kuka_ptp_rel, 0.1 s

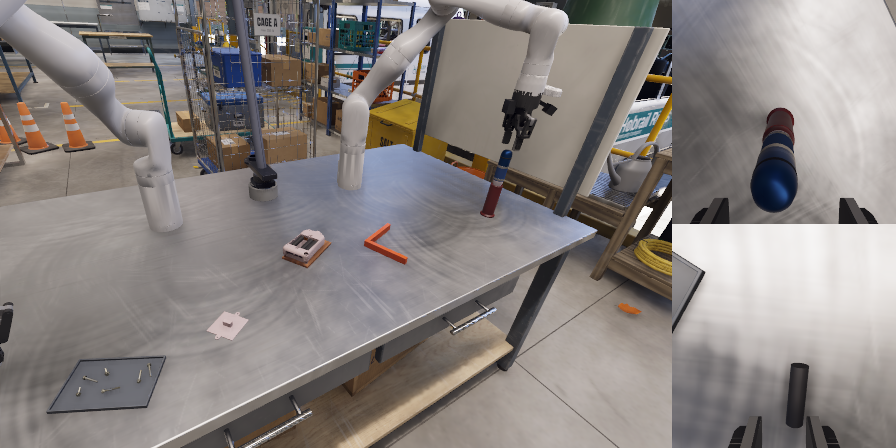R joints -35 44 4 86 -4 50 46, 485 -650 75, 0 0 -100, 11 -99 0, 26. L joints -59 36 -42 74 23 79 139, 472 634 264, 0 0 -100, 87 -50 0, 63. Camera 1053 -381 554, -71 47 -52, 52 85 6

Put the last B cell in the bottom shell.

R: PTP_REL {A1 -0.05, A2 0.67, A3 0.09, A4 -0.54, A5 0.00, A6 -0.04, A7 -0.09}
